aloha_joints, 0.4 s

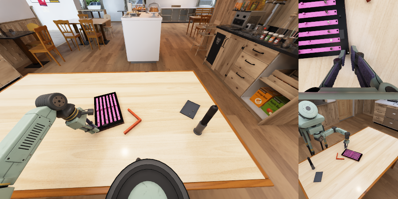R joints -107 86 82 112 77 94 68, 528 299 42, 7 -25 -97, -97 -26 0, 15. Torso joints 585. Base. Head -2 45. Camera 237 -3 557, 71 -2 -71, -4 -100 0
[-1.865, 1.502, 1.430, 1.955, 1.338, 1.634, 1.195, 0.12, 0.585, 0.000, 0.000, 0.000, -0.035, 0.787]

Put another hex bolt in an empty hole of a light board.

[-1.931, 1.308, 1.392, 1.758, 1.087, 1.653, 1.334, 0.12, 0.585, 0.000, 0.000, 0.000, -0.035, 0.787]
